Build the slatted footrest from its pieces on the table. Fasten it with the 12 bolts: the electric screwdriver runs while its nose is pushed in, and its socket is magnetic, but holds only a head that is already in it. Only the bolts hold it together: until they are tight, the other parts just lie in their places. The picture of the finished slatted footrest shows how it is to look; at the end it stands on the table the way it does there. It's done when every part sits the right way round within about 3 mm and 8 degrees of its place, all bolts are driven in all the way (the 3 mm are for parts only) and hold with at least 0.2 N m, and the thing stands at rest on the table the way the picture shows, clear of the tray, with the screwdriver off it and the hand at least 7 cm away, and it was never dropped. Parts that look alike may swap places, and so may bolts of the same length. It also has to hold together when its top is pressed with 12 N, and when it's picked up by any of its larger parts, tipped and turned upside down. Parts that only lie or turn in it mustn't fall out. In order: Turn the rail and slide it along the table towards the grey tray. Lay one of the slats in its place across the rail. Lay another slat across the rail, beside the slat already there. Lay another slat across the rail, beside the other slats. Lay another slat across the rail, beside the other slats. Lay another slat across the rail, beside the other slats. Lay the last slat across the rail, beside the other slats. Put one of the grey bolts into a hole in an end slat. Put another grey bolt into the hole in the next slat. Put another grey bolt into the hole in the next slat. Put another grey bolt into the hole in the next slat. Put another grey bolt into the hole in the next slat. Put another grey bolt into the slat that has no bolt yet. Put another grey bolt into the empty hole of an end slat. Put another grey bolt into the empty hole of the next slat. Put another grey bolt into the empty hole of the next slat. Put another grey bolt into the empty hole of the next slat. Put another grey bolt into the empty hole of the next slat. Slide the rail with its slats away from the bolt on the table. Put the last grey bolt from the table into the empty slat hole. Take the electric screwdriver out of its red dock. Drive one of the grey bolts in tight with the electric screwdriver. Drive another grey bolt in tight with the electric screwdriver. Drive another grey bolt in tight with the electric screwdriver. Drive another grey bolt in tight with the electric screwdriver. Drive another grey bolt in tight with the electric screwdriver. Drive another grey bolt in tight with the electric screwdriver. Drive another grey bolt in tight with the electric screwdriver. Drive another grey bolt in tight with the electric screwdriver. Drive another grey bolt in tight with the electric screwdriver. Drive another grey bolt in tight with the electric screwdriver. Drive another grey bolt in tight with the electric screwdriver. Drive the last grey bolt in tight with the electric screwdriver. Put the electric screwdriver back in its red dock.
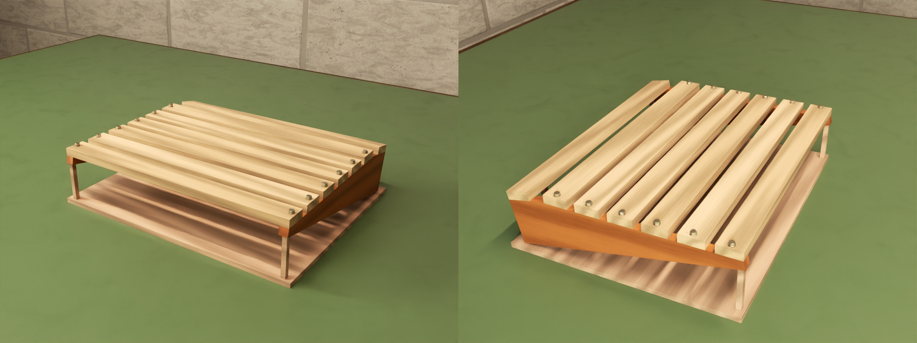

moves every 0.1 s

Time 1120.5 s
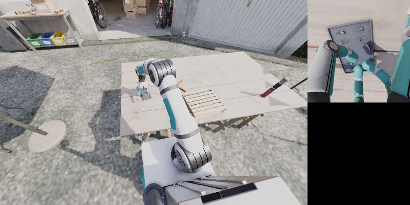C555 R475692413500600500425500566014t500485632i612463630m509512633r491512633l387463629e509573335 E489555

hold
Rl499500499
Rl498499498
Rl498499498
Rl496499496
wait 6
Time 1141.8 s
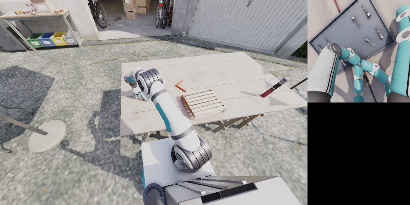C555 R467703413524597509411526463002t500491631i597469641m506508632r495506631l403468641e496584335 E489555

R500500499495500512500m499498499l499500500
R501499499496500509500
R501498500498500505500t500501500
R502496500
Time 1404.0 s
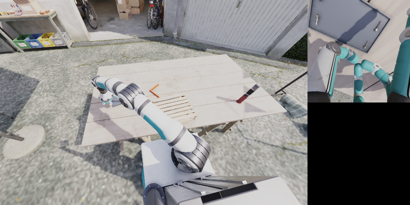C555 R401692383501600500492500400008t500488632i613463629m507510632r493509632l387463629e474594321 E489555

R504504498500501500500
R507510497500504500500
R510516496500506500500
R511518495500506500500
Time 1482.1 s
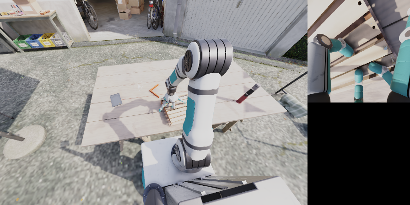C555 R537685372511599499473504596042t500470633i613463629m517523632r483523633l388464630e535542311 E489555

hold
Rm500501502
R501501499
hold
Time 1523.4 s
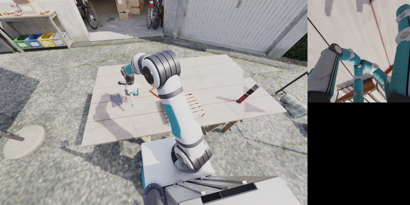C555 R459671385500600500594500534000t500492632i597468641m505507632r495506632l403468640e505553315 E489555

R550498480m499497498
R549498479499502500500
R548499479
R549499480500501499500
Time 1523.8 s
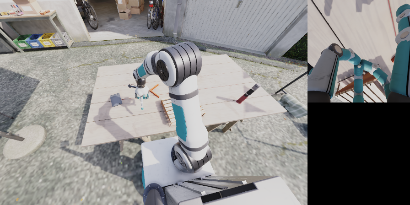C555 R480671376500600500595500532000t500492632i597468641m505507632r495506632l403468640e516544308 E489555

R550499481500501499500
R550498481500502499500
R549498480
R549497479500501500500
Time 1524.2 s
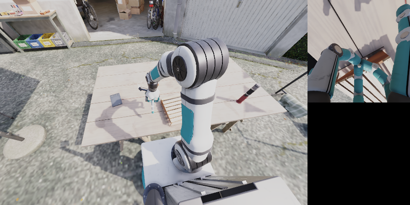C555 R500671368500600500595500530000t500492632i597468641m505507632r495506632l403468640e525538300 E489555

R548499479500502500500
R547503480
R545508481499501499500
R539511482499501499500
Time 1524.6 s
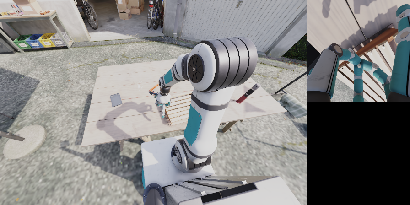C555 R519673359500600499596500528000t500492632i597468641m505507632r495505632l403468640e533534293 E489555

R532512485
R523510490
R515507495
R508503498
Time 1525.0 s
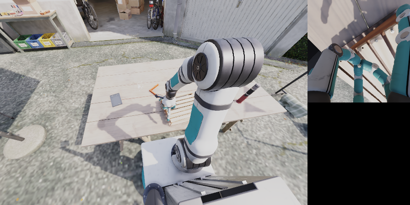C555 R528677356500600499596500528000t500492632i597468641m505507632r495505632l403468640e535534293 E489555

R503501499
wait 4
R501499499
hold
hold
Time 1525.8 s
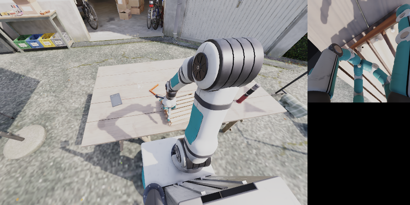C555 R528677356500600499596500528000t500492632i597468641m505507632r495505632l403468640e535534294 E489555

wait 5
R500501500
R499505502500501500500
R498510505
R497514506
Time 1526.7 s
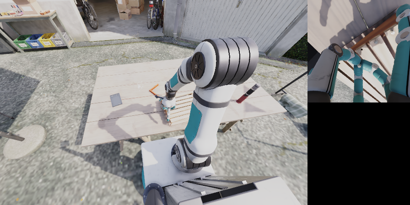C555 R527680357501600499596500527000t500492632i597468641m505507632r495505632l403468640e535535297 E489555

R497514505
R498510503
R500506501
hold
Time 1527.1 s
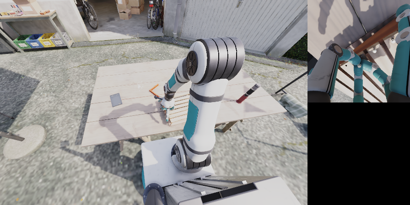C555 R526684358501600499596500527000t500492632i597468641m505507632r495505632l403468640e534538302 E489555

R501500499501500501500
hold
hold
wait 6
R501500499
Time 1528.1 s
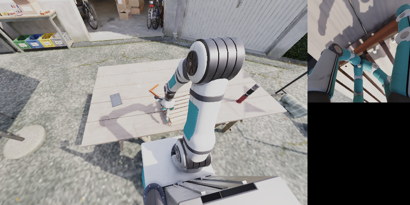C555 R526685358500600500596500527000t500492632i597468641m505507632r495505632l403468640e534538302 E489555

R501501499
R501503499
R501505500
hold
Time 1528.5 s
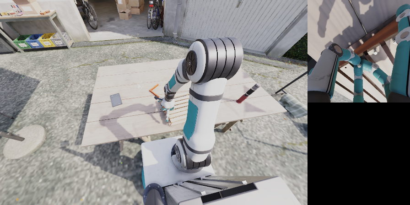C555 R526686359500600500596500527000t500492632i597468641m505507632r495505632l403468640e534538303 E489555

hold
Rm498499499
hold
hold
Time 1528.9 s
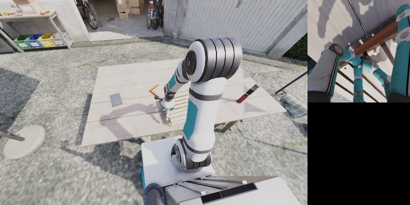C555 R526686359500600500596500527000t500493631i597468641m505506632r495505631l403468640e534538303 E489555

hold
hold
hold
hold
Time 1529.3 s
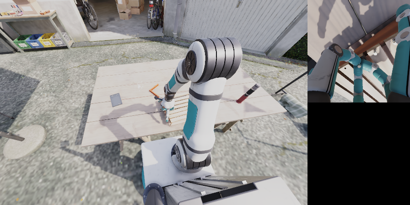C555 R526686359500600500596500527000t500493631i597468641m505506632r495505631l403468640e534538303 E489555

Rm499499500
Rm499500500r501500500
Rt500499500m500501500r500501500
Rm501501500r499501500
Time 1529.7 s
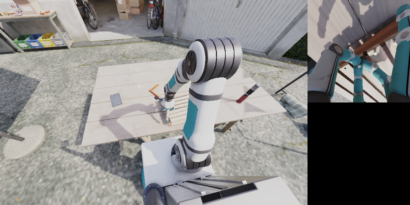C555 R526686359500600500596500527000t500493631i597468641m505506632r495505631l403468640e534538303 E489555

Rt500498500
Rm501502500r499502500
Rt500496500m502503500r498503500
Rt500492501i505498497m504506501r496506501l495498497
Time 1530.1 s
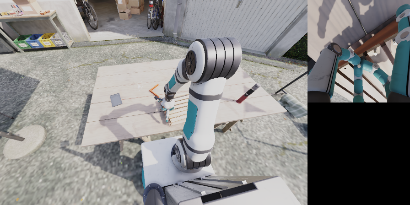C555 R526686359500600500596500527002t500491631i597468641m506507631r494506630l403468640e534538303 E489555

Rt500491501i510497493r496506501l491497495
Ri512496491m503505502r497505502l491497494
Rt500499501i510497492m503504502r498504502l490497493
Ri507498494m502504502r499503502l493498494
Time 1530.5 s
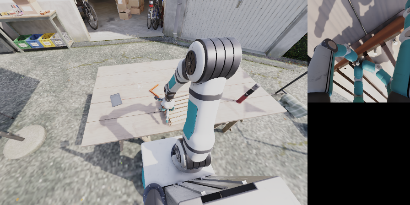C555 R526686359500600500596500527016t500482632i608465633m509512631r491512631l393465634e534538303 E489555

Rm502504502r499503502
R501498499r499503502l497499497
R501494499m502503503
R501487499m501501502
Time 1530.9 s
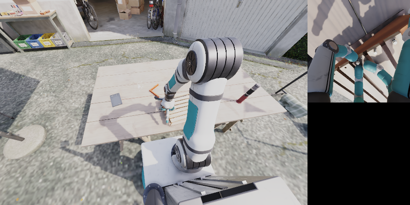C555 R526685358500600500596500527019t500483633i612464630m510515633r490514633l388463630e534538302 E489555

R501480497t500502500m499498500r501498500
R501473488t500502499m499498498r501498499
R502471480t500503498i496501504m498497497r502497498l504502504
R502480484t500501500i501500499m499498499r501499500l499500500
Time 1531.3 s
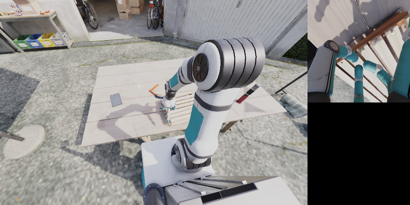C555 R526675354500600500596500527015t500485632i612464630m510513632r491513632l388463630e535533290 E489555

Rt500500501
Rt500499501
R500500500
Ri502499498
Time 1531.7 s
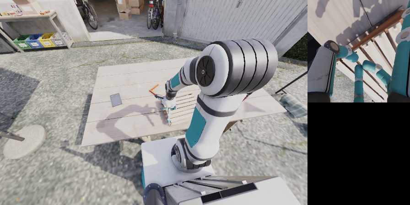C555 R526673353500600500596500527014t500485633i609465632m509512632r491512633l387463629e536533288 E489555

R501499499
hold
Ri504499496
hold
hold
Ri502499498
hold
hold
Ri504499496
hold
hold
Ri504498496
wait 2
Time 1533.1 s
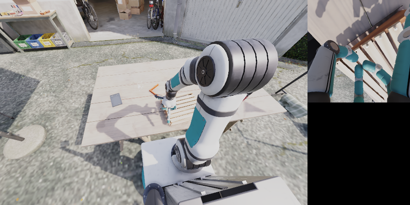C555 R527673353500600500596500527014t500485633i612463630m509512632r491512633l387463629e536533288 E489555

Ri502499498
Ri501500499
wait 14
R501496499
R500492499
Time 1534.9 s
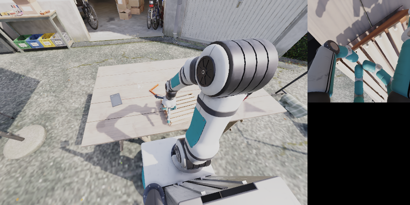C555 R527673353500600500596500527014t500485633i613463629m509512632r491512633l387463629e536532287 E489555

R500489499
R501487500
R501487500
R501488500
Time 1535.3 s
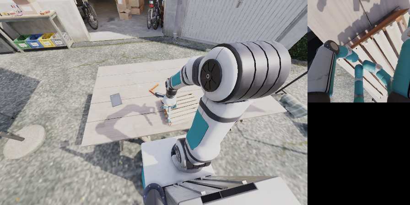C555 R526668353500600500596500527014t500485633i613463629m509512632r491512633l387463629e536531283 E489555

R500492500
hold
R501499499
hold
hold
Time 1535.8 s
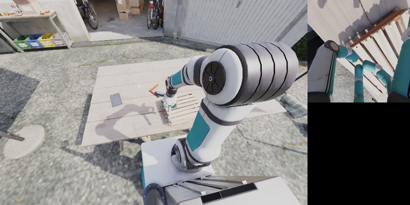C555 R526666353500600500596500527014t500485633i613463629m509512632r491512633l387463629e536531282 E489555

hold
B496500500
B486501500
B476502500
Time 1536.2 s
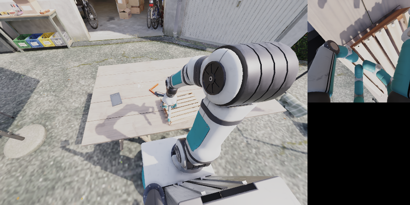C555 R526666352500600499596500527014t500485633i613463629m509512632r491512633l387463629e536531282 E489555

B475503500
B486502500
B497505500
R500502505 B502513500
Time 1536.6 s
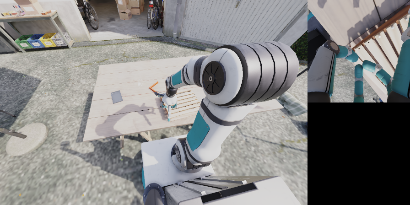C555 R526666353500600500596500527014t500485633i613463629m509512632r491512633l387463629e536531282 E489555

B502524500
R498499498500500499500 B502534500
B501544500
B502551500
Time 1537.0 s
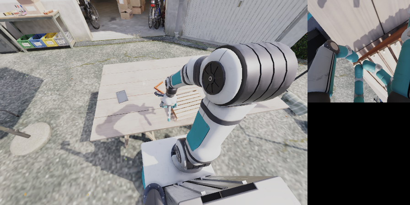C555 R526666353500600500596500527014t500485633i613463629m509512632r491512633l387463629e538531282 E489555

B502558500
B503562500
B503566500
B503567500
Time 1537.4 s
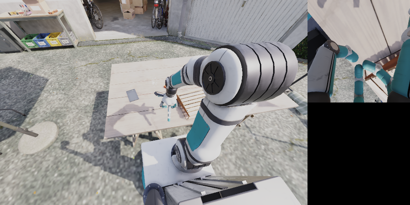C555 R526666353500600500596500527014t500485633i613463629m509512632r491512633l387463629e540531282 E489555

B502568500
B502566500
B503562500
B503557501
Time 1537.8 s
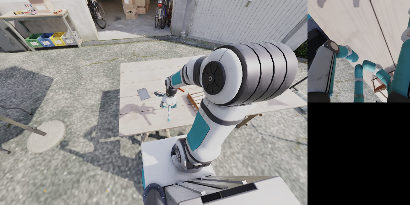C555 R527666353501600500596499527014t500485633i613463629m509512632r491512633l387463629e540531282 E489555

B502551501
B501543500
B501533500
B501524500
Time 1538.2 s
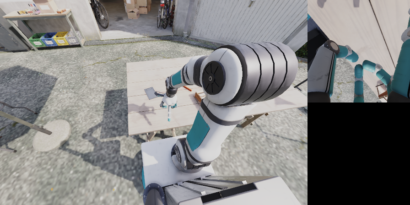C555 R527666353501600500596499527014t500485633i613463629m509512632r491512633l387463629e539531282 E489555

B501513500
hold
hold
hold
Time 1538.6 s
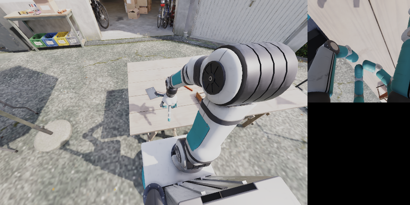C555 R527666353500600500596500527014t500485633i613463629m509512632r491512633l387463629e536531282 E489555

hold
hold
hold
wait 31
Rr500499500
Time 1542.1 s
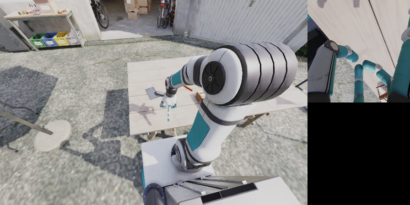C555 R526666353501600500596500527014t500485633i613463629m509512632r491512633l387463629e536531282 E489555

R499501503t500501499r500499499
R497504508t500503498i498501502m499498499r502498498l502501502
R493509517500499500500t500505497i494502505m497497498r503496497l506502505
R489513526500498500500t500505497i494502505m497496497r503496497l506502505
